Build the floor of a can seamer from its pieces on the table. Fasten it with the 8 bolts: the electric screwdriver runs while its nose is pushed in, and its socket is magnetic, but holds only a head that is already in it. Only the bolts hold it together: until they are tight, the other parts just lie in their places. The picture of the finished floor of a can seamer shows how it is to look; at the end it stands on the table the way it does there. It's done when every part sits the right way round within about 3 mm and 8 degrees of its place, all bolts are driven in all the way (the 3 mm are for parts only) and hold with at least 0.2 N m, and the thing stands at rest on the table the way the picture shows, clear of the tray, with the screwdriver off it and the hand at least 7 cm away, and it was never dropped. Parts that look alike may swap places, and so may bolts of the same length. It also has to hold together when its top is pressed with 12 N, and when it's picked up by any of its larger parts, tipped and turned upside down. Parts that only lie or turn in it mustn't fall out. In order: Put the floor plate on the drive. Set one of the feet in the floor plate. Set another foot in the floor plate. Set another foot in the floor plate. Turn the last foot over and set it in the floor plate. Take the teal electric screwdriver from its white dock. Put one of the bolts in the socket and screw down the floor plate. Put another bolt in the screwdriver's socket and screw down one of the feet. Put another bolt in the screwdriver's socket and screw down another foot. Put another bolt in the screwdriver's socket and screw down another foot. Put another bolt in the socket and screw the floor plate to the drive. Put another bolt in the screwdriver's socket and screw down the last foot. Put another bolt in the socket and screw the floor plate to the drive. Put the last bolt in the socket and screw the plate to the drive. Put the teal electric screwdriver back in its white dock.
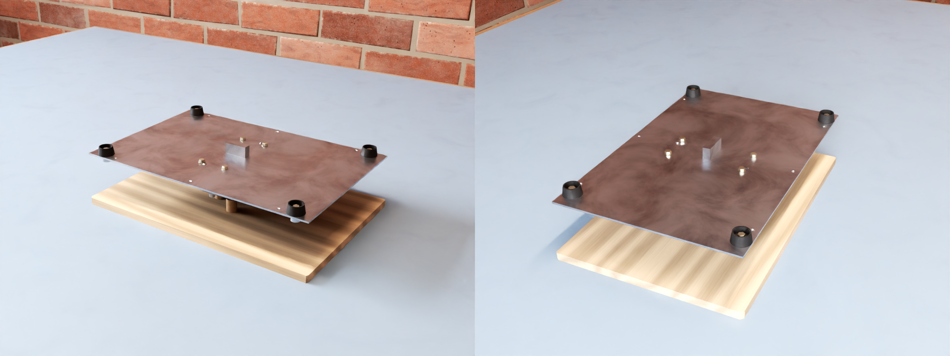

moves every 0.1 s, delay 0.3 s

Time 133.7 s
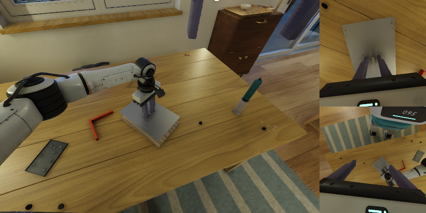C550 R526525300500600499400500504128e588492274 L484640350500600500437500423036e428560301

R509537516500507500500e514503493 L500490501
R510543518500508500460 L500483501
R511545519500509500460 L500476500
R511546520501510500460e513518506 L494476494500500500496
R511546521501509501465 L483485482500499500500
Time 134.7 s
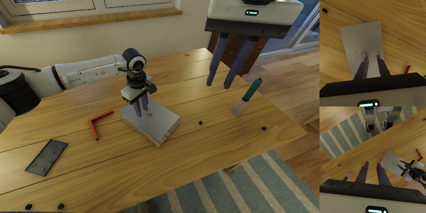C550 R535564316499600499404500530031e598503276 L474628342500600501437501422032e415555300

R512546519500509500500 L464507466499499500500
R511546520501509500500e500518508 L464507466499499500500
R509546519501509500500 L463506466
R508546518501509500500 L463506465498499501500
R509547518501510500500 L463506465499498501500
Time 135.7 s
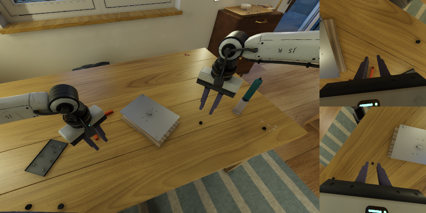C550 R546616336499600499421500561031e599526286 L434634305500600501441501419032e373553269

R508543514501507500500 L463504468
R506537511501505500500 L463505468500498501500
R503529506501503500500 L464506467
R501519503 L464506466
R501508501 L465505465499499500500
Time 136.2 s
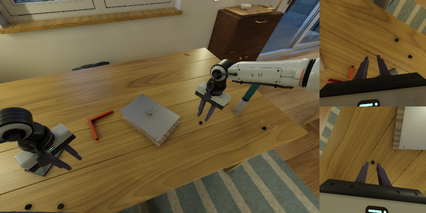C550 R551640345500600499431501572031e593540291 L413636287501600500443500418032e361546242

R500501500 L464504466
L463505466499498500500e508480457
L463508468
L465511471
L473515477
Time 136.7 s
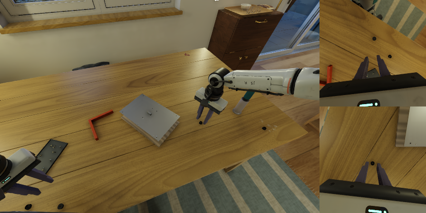C550 R551647346499600499432500573031e591546292 L391639266500600500445500417032e361532211

L484518487500499501500
L493515495
hold
L500501499
hold
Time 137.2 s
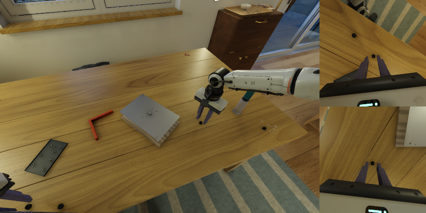C550 R552647346499600500432500573031e591546292 L379647257500600500446500416032e363528204

hold
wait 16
L500502500
L499507500
L498511501
L499510501
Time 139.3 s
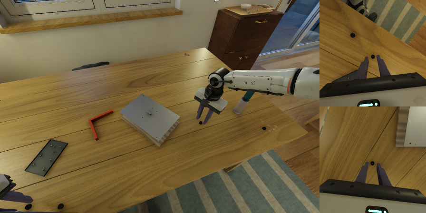C550 R551647346499600500432500573031e591546292 L379647256500600500446500416032e363528205

L500508500
L501507500
L500506500
L500504500
hold
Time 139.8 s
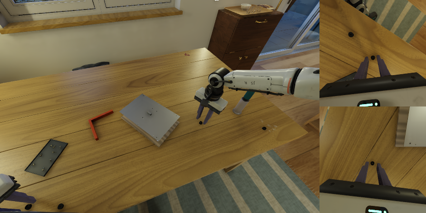C550 R551647346499600500432500573031e591546292 L379652256500600500446500416032e362530208

hold
L500500500500500500497
hold
hold
L500500500500500500497
hold
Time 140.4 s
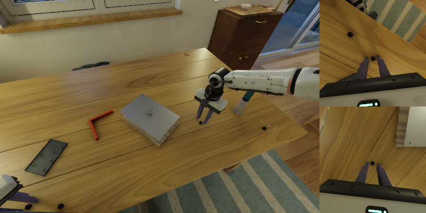C550 R551647346499600500432500573031e591546292 L379654257500600500446500416032e361531209

L500500500500500500497
hold
L500500500500500500497
hold
L500500500500500500497
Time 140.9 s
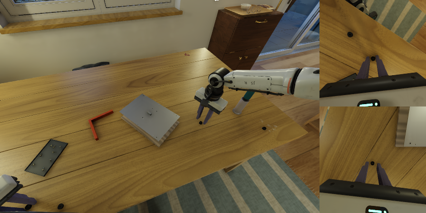C550 R551647346499600500432500573031e591546292 L379654257500600500446500416023e361531210

hold
L500500500500500500497
hold
hold
hold
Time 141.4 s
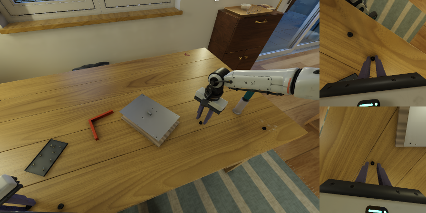C550 R551647346499600500432500573031e591546292 L379654257500600500446499416016e361531210

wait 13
L500495500e502500493
Re498498501 L500488500
L500483500e504494487
L500483500
L501489499
hold
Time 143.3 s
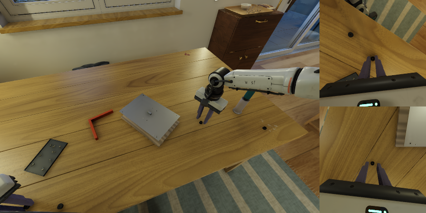C550 R552647346500600499432500573031e591546292 L379652256500600499446499416016e362530208

hold
hold
L500500500
hold
hold
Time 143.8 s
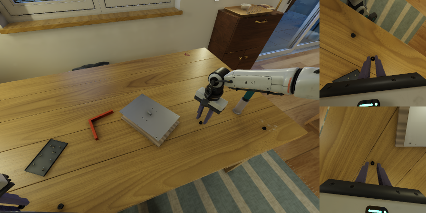C550 R551647346499600500432500573031e591546292 L379646256500600500446499416016e363528204

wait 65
L502500501
L509499505500502500500
L518497511500504500500
L530494516500506500500
L540492521500507500500
L544492523500508499500
L545492524500508499500
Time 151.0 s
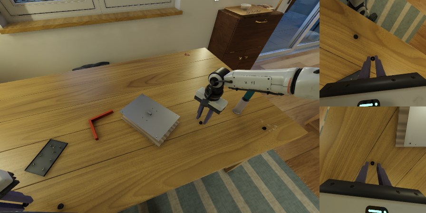C550 R551647346499600500432500573031e591546292 L383646259500600500444499417016e362529206

L544492524500508500500
L544492524500508500500
L544493524500508499500
L545493524500508499500e509520555
L544494524500508500500
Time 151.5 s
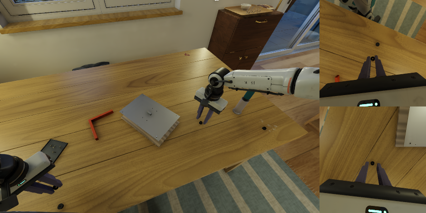C550 R551647346500600500432500573031e591546292 L406641271500600500432500427016e359539225

L543494524501508500500
L544494523500508499500
R500500500 L544493523500508499500
L544493523500508500500
L544493523501508500500
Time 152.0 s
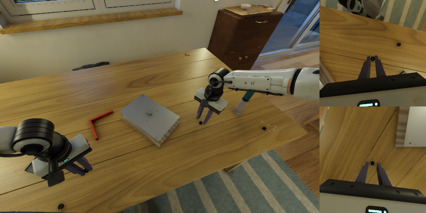C550 R551647346500600500432500573031e591546292 L430638284500600500422500438016e365551254

L545493523501508499500
L546494522500508499500e540502539
Re499498501 L546493523500508500500
L545492524501508500500
L544492524501508499500
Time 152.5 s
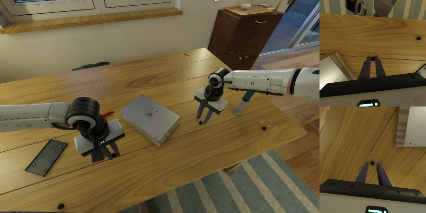C550 R551647346500600500432500573031e591546292 L455634297500600500413500450016e382557280

L544492525500508499500
L544493525500508499500
L540496521501508499500
L529502515501506500500
L518506509501503500500
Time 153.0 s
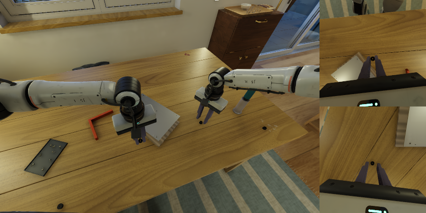C550 R551646346500600500432500573031e590544292 L480629310500600500407500464016e406555296

L508505504
hold
hold
hold
hold
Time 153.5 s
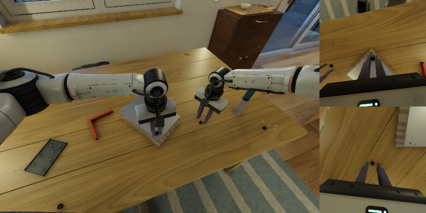C550 R551647346500600500432500573031e590545292 L494630317500600500404500472016e421556301

hold
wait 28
L500502500
L500509500
L500515499
L499515498
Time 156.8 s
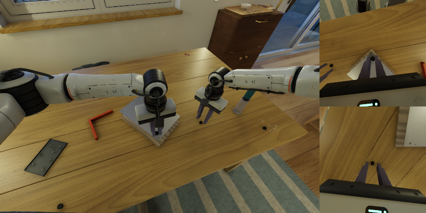C550 R551647346499600500432500573031e590545292 L493630317500600500404500472016e420556301

L499512499500501500500
L499508500
L500505500
L500503500
L500502500
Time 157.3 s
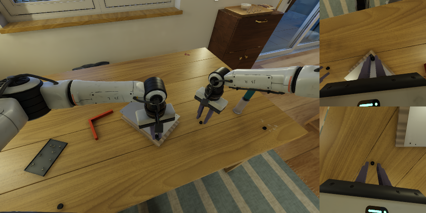C550 R552647346499600500432500573031e590545292 L493636317500600500404500473016e421559300

L500502500
L500503500500498500500
L500502501500493500500
L500501501500491500500
L500500500500498500500
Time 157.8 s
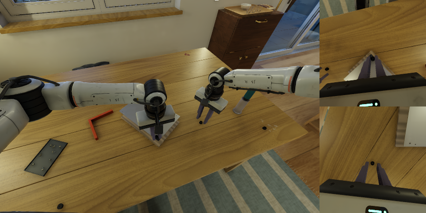C550 R552647346499600500432500573031e590545292 L493638317500600500404500472016e421560300

L500500500500507500500
L499500500500514500500
L499501500500514500500
L500501500500504500500
L500501499500494500500
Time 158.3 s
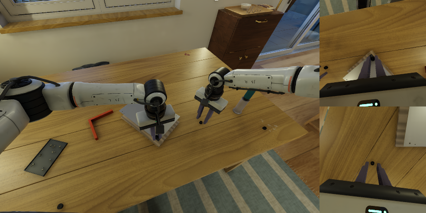C550 R551647346499600500432500573031e590545292 L493638317500600500404500472016e421560300

L500500500500487500500
L500500500500486500500
L500500500500495500500
L500501499500506500500
L500501499500514500500
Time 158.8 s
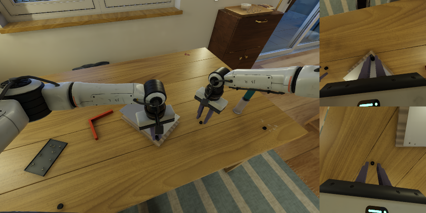C550 R551647346499600500432500573031e590545292 L493638317500600500405500468016e421560300

L500501499500513500500
L500501500499500500500
L500500500499486500500
L500500500500476500500
L500500500500471500500
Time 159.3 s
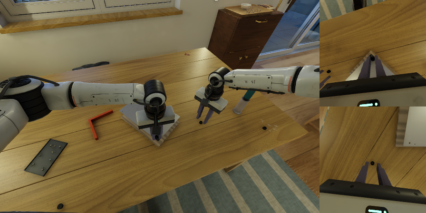C550 R551647346499600500432500573031e590545292 L493638317500600501402500479016e421560300

L500500500500466500500
L500500500500467500500
L500500500500480500500
hold
hold
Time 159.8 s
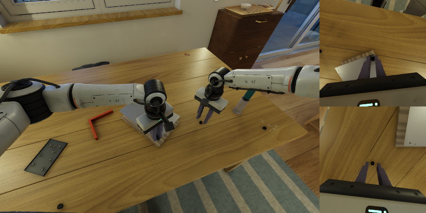C550 R551647346499600500432500573031e590545292 L493638317500600500425500434016e421561299

hold
L499500500500500500497
hold
hold
hold
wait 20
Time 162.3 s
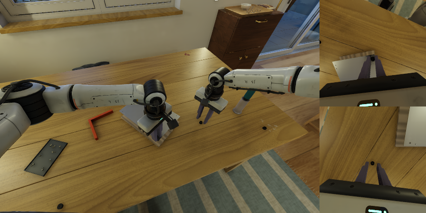C550 R551647346499600500432500573031e590545292 L493638317501600500433501426016e420562299

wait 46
R500503500
R501509500
R501512500
R501510500
R500508501
R500508501
R500506500
hold
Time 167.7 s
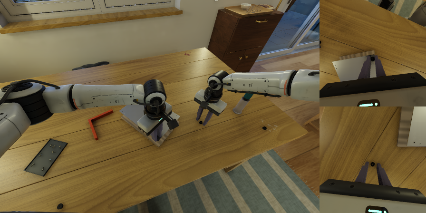C550 R552651346499600499432500573031e589547292 L493638317501600500433501426016e420562299

R499500500
R499499500500500500497
hold
R500500500
hold
R500500500500500500497
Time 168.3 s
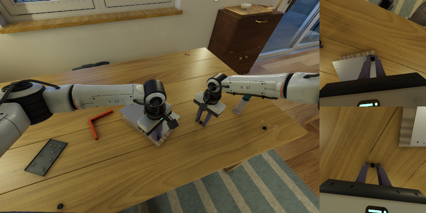C550 R552653346499600499432500573031e589549292 L493638317501600500433501426016e420562299

hold
R500500500500500500497
hold
R500500500500500500497
hold
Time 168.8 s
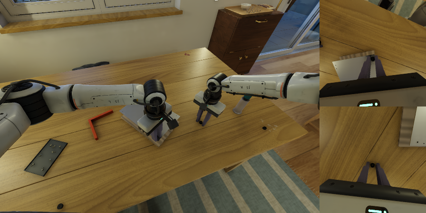C550 R552653346499600499432500573025e589549292 L493638317501600500433501426016e420562299

R500500500500500500497
hold
R500500500500500500497
hold
hold
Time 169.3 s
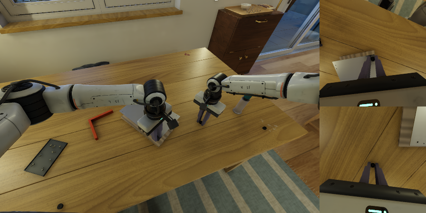C550 R552653346499600499432500573016e589549292 L493638317501600500433501426016e420562299

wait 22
L500500500500500501520
hold
hold
hold
R500499500 L500500500
R499492500 L500498500
R498484500 L500495500
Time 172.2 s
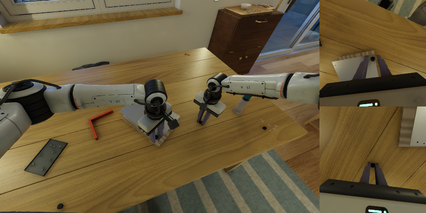C550 R552653346499600499432500573016e589549292 L493638317500600500433500426036e421562299

R493478500500502500500 L500488499
R486477500500503500500 L500481499
R474476501500506500500 L496477500
R464477500500508500500 L490477500
R459477501500509500500 L475485501
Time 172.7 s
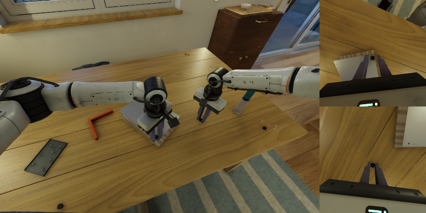C550 R548644347499600500434500575016e589544292 L493633316500600500433500426036e420560300

R459477501499509500500 L459493501
R459478502499509500500 L452499501
R460480502500508500500e471489507 L451500501
R469488501501506500500 L451500502
R480498501501504500500 L451500503
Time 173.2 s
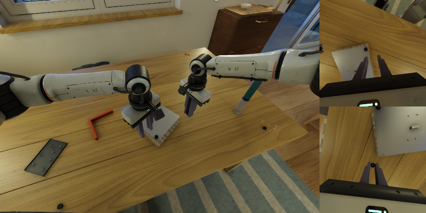C550 R530633347499600499445500584016e580539296 L480626317500600501433501426036e410556298

R491502501 L452501503
R497501500 L452501502
L451501502
L452501502
L461501501
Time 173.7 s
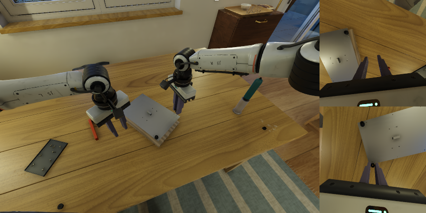C550 R518630347500600500453500588016e569537298 L450627318500600500433500426036e384553282

L473500500
L486500500
hold
hold
hold
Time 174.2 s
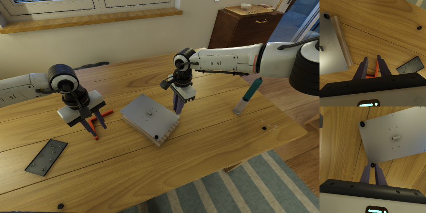C550 R518630347499600500452500588016e569537298 L433627319500600500433500426036e375551272

hold
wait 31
R500501500
R500506500
R501512499
R501516500
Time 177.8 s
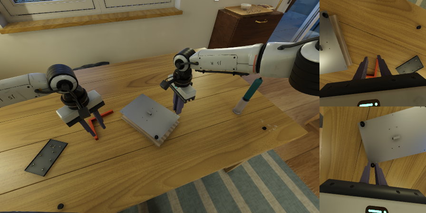C550 R518630347499600500452500588016e569537298 L432627319500600500433500426036e375551272

R502516501500501500500
R501512500
R499508500
R499505501
R500504500
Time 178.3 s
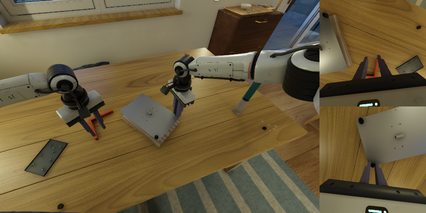C550 R518637347500600500453500588016e569541299 L432627319500600500433500426036e375551272

hold
hold
hold
R500501500
hold
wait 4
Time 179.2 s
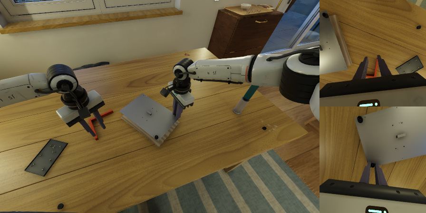C550 R518639348499600500453500588016e568543299 L432627319500600500433500426036e375551272

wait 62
R500500500500500500520
hold
hold
R500501500
hold
R500498500
R500496500
R500488500
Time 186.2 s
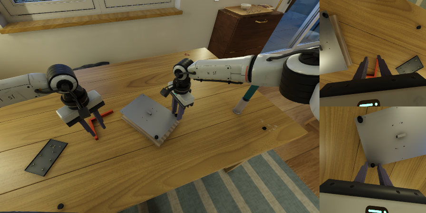C550 R518639348499600500453500588036e568543299 L432627319500600500433500426036e375551272

R500480500
R502474500
R506472499499500500497
R517469500
R530469499
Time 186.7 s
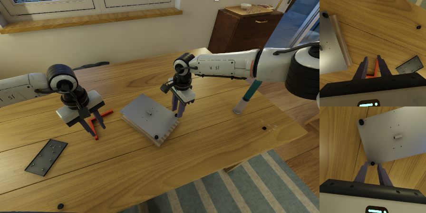C550 R518632347499600500453499588036e569540298 L432627319500600500433500426036e375551272

R541476497500500500500
R547485496e536487486
R549493495
R549498494 L499500500
R550501494499500499503
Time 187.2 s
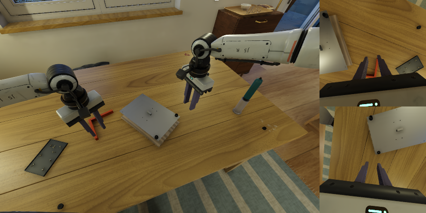C550 R533618347499600501453499588033e581530295 L432627319500600500433500426036e375551272

R549501496 L500500500
R549500497
R549500496500500500500e525499481
R550501495500500500497
R550501495
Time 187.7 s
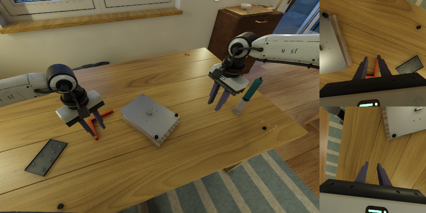C550 R560616344499600500453500588033e600529285 L432627319500600500433500426036e374551272

R550501496
R550502496
R550501496
R549501497
R548502497e509502489
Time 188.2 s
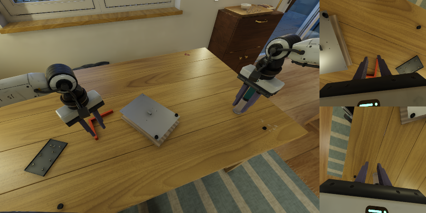C550 R590617341499600500453500588033e615530272 L432627319500600500433500426036e374551272

R548505496500500499503
R546511496
R544521496
R537531498500500500497
R528540498
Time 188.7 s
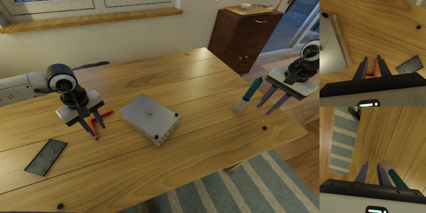C550 R614618340499600500453500588034e620532267 L432627319500600500433500426036e374551272

R520542499
R515539500
R510533500
R504526500
R501516500
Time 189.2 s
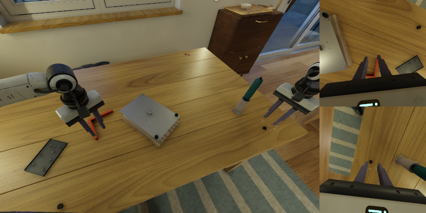C550 R630637338499600500453500588033e619542268 L432627319500600500433500426036e374551272

hold
hold
R501499500500500500503
R501500500
hold
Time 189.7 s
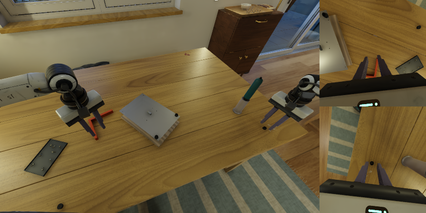C550 R632647338499600500453500588033e617549271 L432627319500600500433500426036e374551272

R499500500500500500497
hold
hold
R501500500500500500497
hold
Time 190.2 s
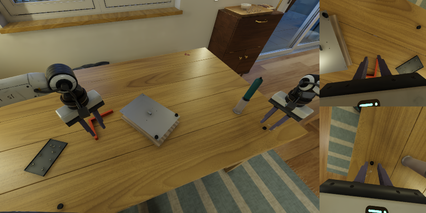C550 R632647338499600500453500588035e616549271 L432627319500600500433500426036e374551272

hold
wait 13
R500503499
R501508498
R502510498
R501509500
